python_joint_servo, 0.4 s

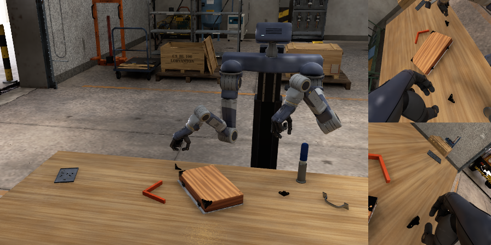R joints 10 12 17 115 -32 -99 40, 361 -437 103, 0 0 -100, 17 -99 0, 6, tips 17 32 106, 18 62 108, 6 43 75, -10 40 65, -22 39 59. L joints 11 74 -38 80 63 -115 -23, 499 71 300, -6 29 -95, -29 91 30, 29, tips 15 -25 124, 24 -68 126, 7 -69 125, -10 -40 66, -21 -39 60. Torso joints 557. Base. Camera 2110 -29 946, -91 -20 -35, -21 98 -1
right.servo_j([0.177, 0.206, 0.299, 2.000, -0.566, -1.730, 0.696])
right.gripper.move(0.006)
right.move_thumb(0.017, 0.032, 0.106)
right.move_index(0.018, 0.062, 0.108)
right.move_middle(0.006, 0.043, 0.075)
right.move_ring(-0.010, 0.040, 0.065)
right.move_little(-0.022, 0.039, 0.059)
left.servo_j([0.200, 1.283, -0.657, 1.388, 1.097, -2.013, -0.404])
left.gripper.move(0.029)
left.move_thumb(0.015, -0.025, 0.124)
left.move_index(0.024, -0.068, 0.126)
left.move_middle(0.007, -0.069, 0.125)
left.move_ring(-0.010, -0.040, 0.066)
left.move_little(-0.021, -0.039, 0.060)
torso.move(0.557)
base.move(0.000, 0.000, 0.000)

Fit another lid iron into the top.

right.servo_j([0.183, 0.256, 0.312, 1.882, -0.647, -1.726, 0.834])
right.move_index(0.018, 0.063, 0.108)
right.move_middle(0.006, 0.043, 0.074)
right.move_little(-0.021, 0.039, 0.059)
